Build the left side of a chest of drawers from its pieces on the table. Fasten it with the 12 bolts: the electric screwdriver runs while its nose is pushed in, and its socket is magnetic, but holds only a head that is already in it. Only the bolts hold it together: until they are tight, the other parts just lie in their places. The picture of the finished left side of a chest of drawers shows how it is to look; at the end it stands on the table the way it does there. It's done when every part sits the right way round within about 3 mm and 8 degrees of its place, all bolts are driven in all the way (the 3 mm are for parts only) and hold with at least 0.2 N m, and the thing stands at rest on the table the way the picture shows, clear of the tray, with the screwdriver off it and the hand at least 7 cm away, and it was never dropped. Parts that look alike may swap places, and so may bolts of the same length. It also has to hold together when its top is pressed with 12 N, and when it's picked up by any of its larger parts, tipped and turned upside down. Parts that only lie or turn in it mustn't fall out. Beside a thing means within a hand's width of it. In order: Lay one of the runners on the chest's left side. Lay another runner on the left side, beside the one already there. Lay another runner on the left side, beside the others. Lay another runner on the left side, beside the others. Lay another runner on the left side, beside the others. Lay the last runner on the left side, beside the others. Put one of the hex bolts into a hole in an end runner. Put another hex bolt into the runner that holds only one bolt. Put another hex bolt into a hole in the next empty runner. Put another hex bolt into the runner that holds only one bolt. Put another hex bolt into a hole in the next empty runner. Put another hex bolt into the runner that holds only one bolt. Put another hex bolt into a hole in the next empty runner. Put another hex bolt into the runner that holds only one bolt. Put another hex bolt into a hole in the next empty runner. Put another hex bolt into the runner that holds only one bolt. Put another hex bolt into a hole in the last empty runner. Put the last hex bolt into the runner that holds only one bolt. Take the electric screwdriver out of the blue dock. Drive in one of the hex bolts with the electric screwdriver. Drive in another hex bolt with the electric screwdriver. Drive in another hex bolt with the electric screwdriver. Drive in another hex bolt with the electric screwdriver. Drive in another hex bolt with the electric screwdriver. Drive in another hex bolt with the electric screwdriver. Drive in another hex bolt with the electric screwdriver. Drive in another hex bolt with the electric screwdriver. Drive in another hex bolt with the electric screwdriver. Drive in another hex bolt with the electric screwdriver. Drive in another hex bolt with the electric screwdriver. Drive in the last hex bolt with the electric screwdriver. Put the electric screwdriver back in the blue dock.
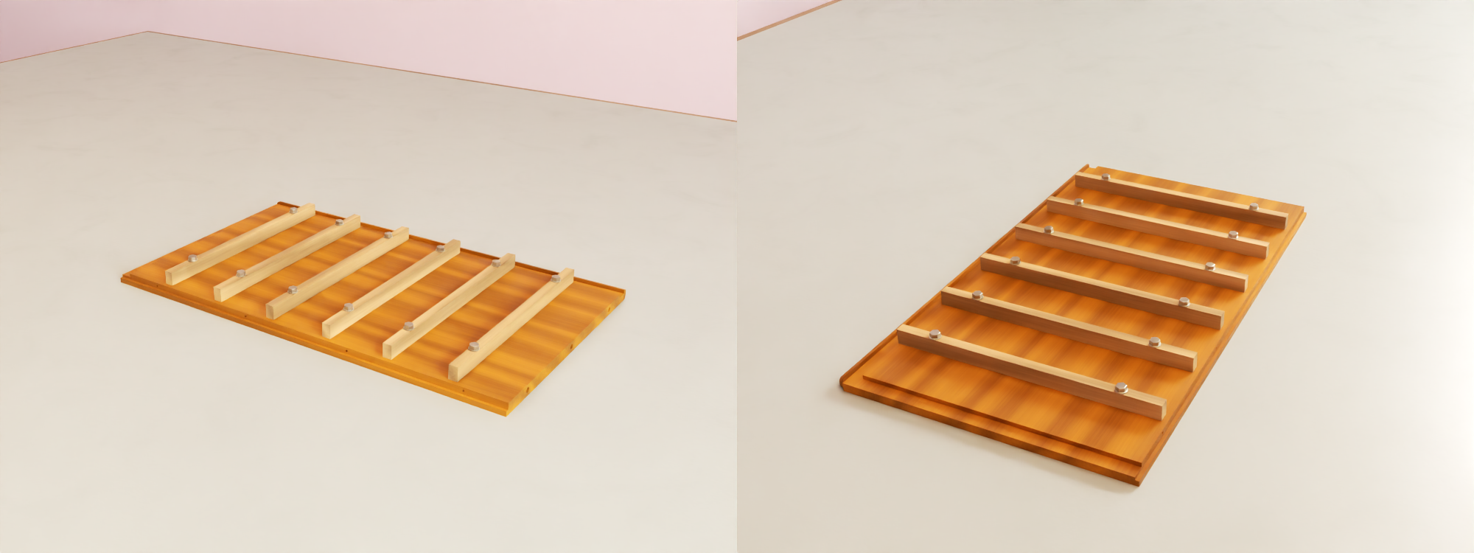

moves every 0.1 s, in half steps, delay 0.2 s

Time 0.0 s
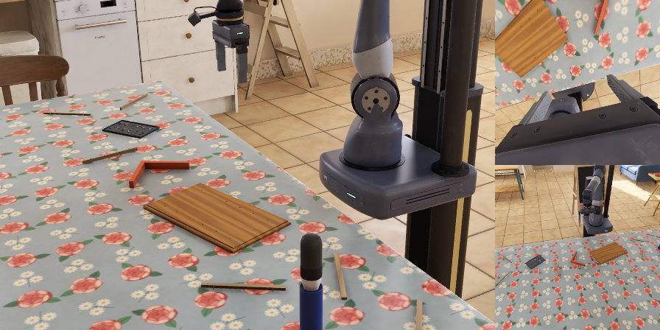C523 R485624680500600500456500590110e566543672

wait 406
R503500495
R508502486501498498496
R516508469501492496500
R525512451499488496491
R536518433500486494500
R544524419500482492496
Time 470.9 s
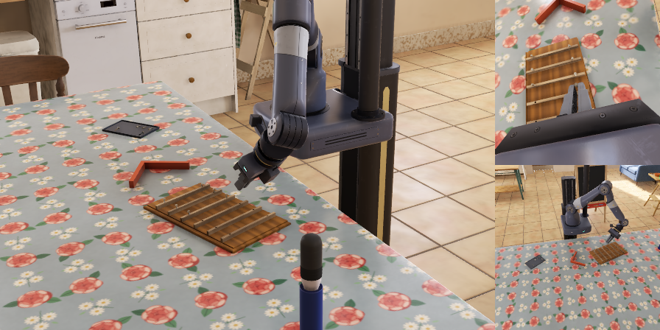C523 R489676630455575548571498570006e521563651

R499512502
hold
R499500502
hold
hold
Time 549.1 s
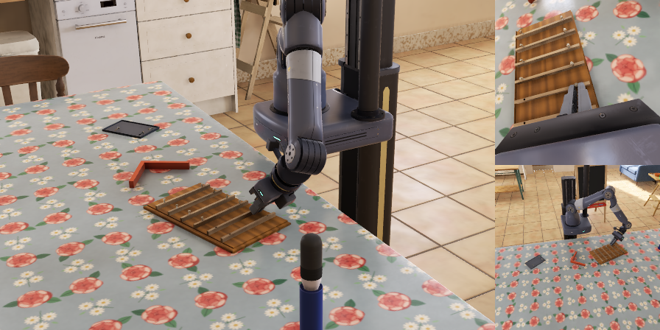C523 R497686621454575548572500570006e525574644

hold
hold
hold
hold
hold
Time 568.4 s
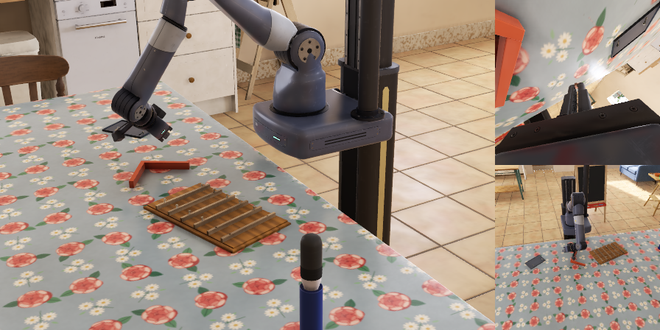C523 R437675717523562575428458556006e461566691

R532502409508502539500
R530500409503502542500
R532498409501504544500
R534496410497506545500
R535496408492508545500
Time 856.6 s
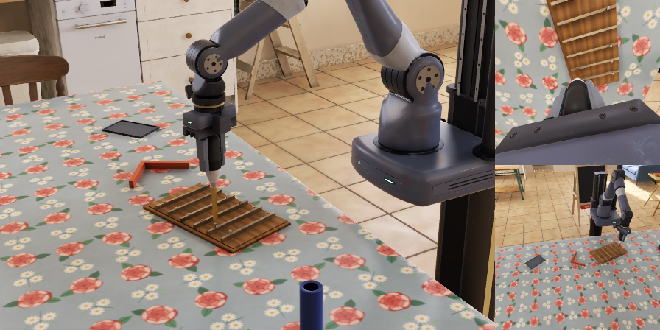C523 R475651602500600500569500572036e539544631

R499504502
R499502502
R501502502
hold
R501500502
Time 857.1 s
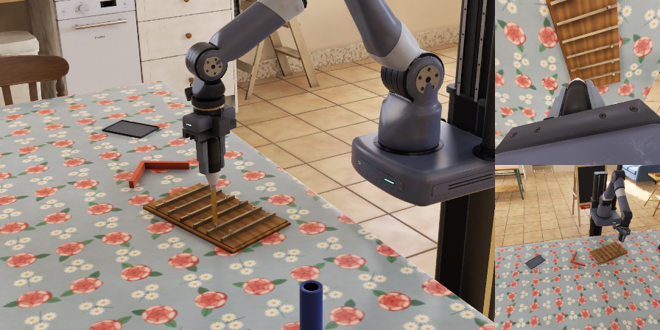C523 R475652603500600500569500572036e538545631

hold
R502500501
R502500501
hold
R501500502
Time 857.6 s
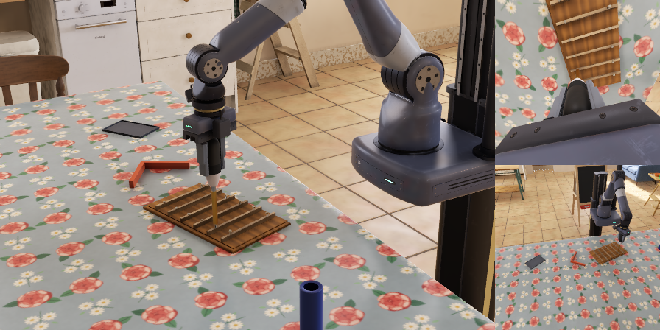C523 R475653603500600500569500572036e538545631

R502500501
hold
hold
hold
hold
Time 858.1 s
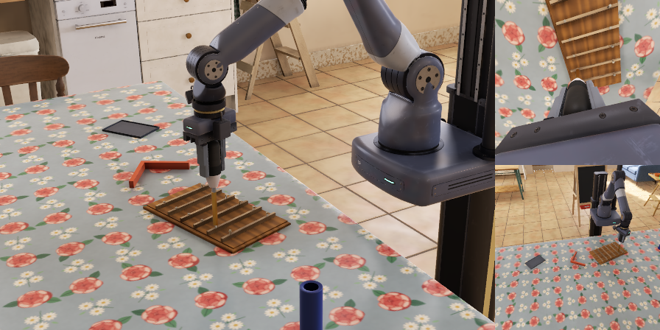C523 R475654603499600500569500572036e538545630

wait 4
R501498502
R501502502
R501506502
R502510501
hold
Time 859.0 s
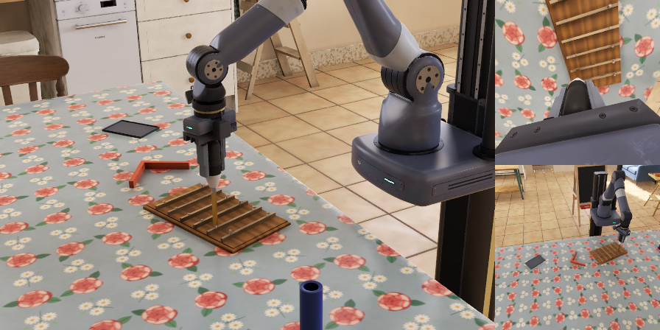C523 R475654603499600500569500572036e538545630

R502506501
R501508502
hold
R501508502
R502508501
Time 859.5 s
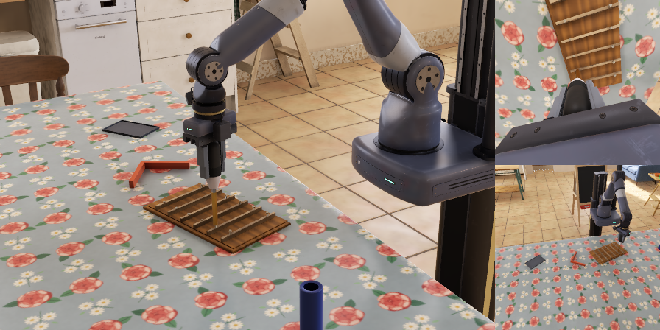C523 R475655603499600500569500572036e537546630

R502510501
hold
hold
R501510502
hold
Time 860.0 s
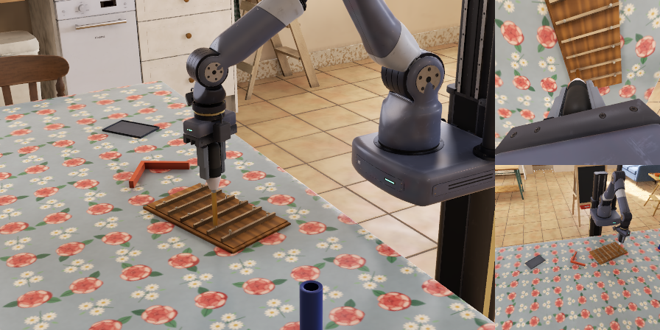C523 R475655603499600500569500573036e537546630

hold
R502510501
hold
hold
hold
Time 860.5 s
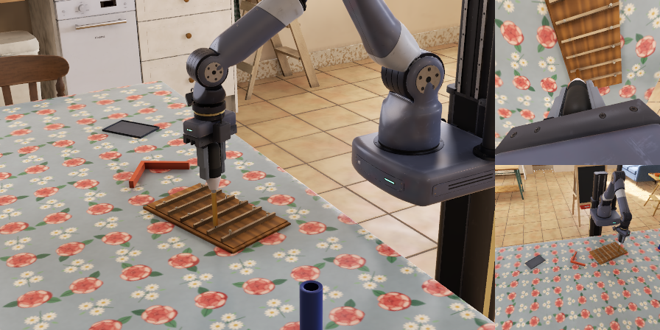C523 R475655603499600500569500572036e537546630

hold
hold
R501514502
R501520502
R502524501
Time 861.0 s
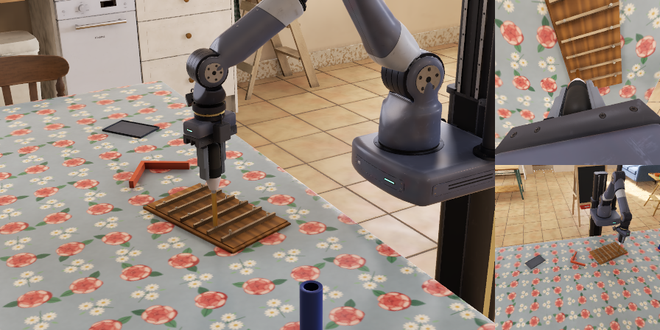C523 R475655603499600500569500573036e537546630

R502526501
R502528501
hold
hold
R501528502
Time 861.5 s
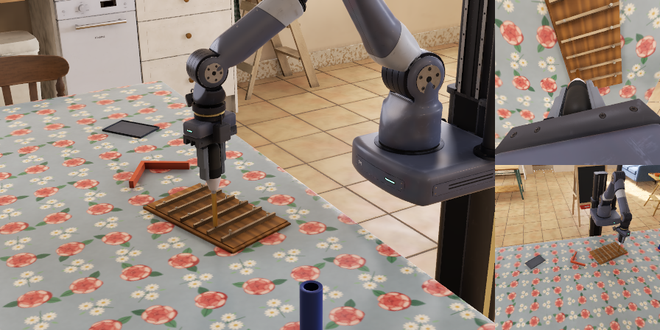C523 R475656603499600500569500572036e536546630

R501530502
hold
hold
hold
hold
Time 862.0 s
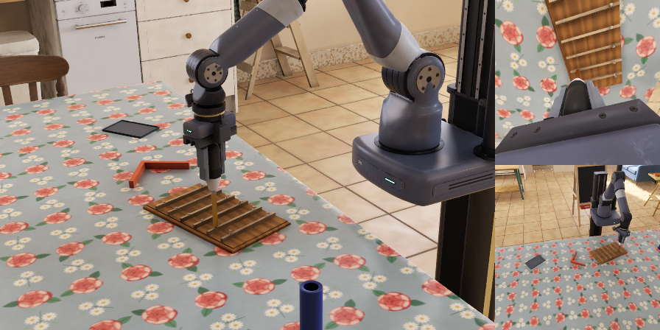C523 R475656603500600500569500573036e536546630

hold
hold
hold
R502530501
hold
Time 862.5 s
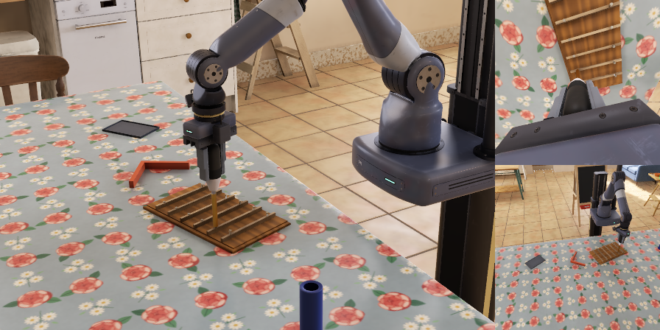C523 R475656603500600500569500573036e536547630

hold
hold
hold
hold
R501530502
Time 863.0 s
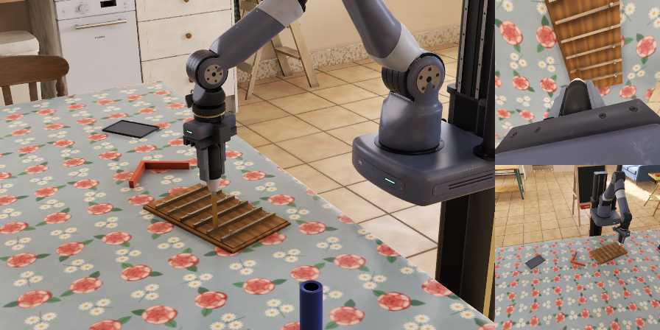C523 R475656603500600500569500573036e536547630

hold
hold
hold
R502530501
hold
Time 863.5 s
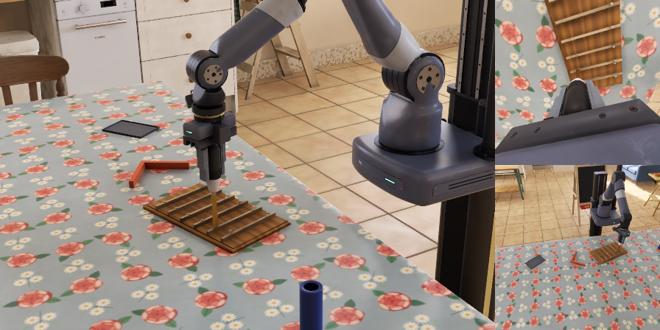C523 R475656603500600500569500573036e536547630

hold
hold
R501530502
hold
hold
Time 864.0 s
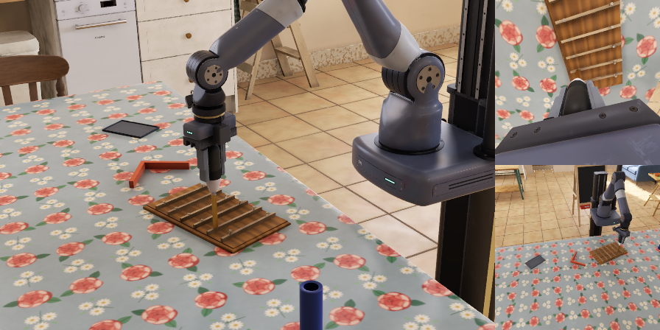C523 R475656603500600500569500573036e536547630

R502530501
hold
hold
R501530502
hold
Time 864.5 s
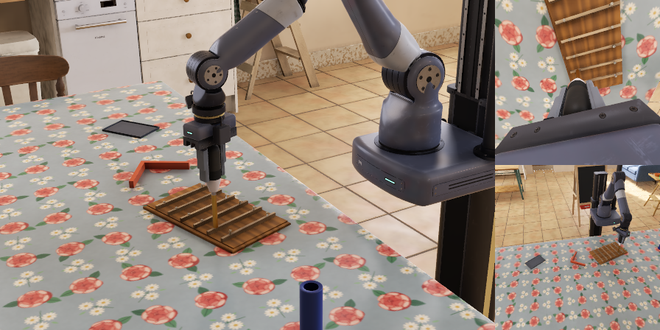C523 R475657603500600500569500573036e536547630

hold
hold
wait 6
R502524501
R502514501
R501510502
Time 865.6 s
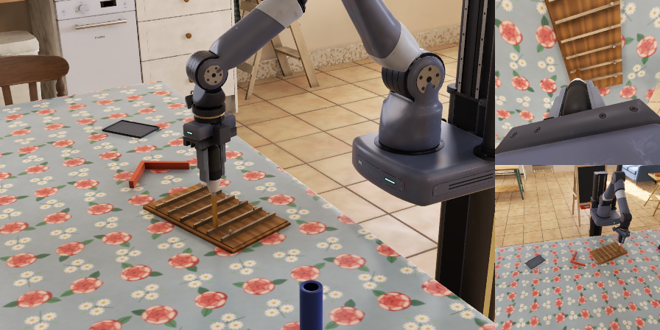C523 R475657603500600500569500573036e536547630

hold
hold
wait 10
R503508503499500502500
R505506505497500503500
R510506511492500506500
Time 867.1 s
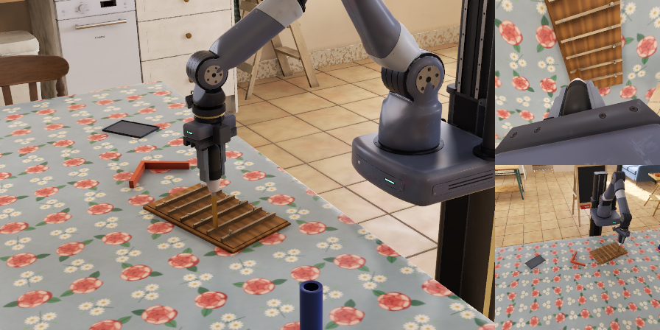C523 R475657603500600500569500572036e536547630

R513506514489500511500
R516508517486500513500
R516508517487500511500
R516508517487500511500
R516510517487500511500
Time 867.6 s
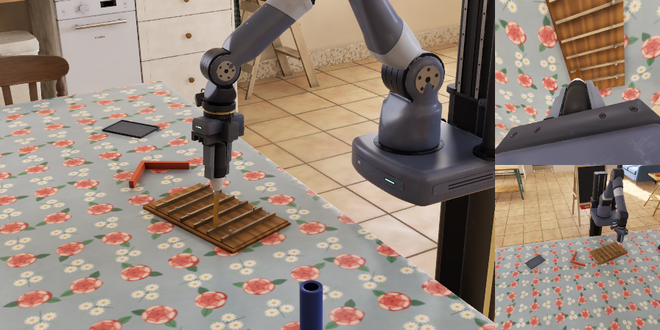C523 R477657605491599491568513572036e541542634

R516512517487500511500
R516512517487500511500
R516512517487500511500
R516514517489500511500
R515514514489500510500
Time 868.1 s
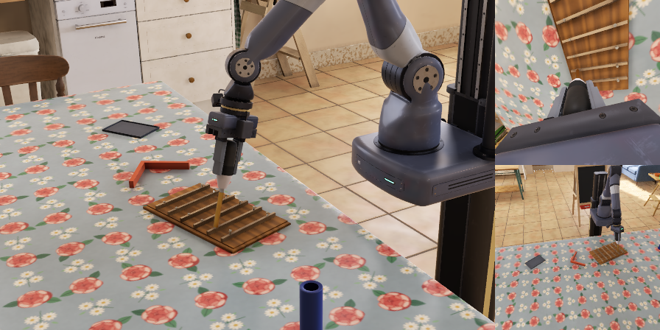C523 R481658609478595477565531569036e546538639

R515514514492500508500
R511510511495500505500
R508504508
R505494505
R506486502505498497500
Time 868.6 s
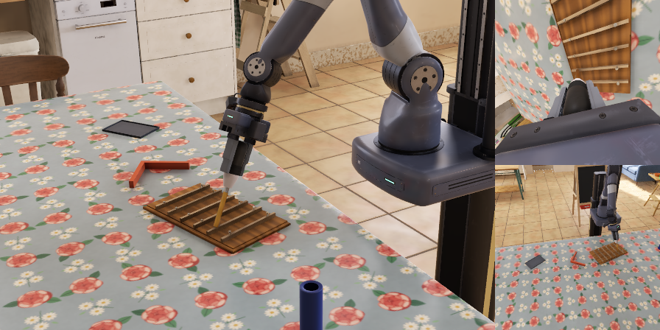C523 R484659613467588467561547564036e548536643

R503478488510494494500
R498474477515490490500
R496476468521488485500
R495480464523486483500
R494482459523484483500
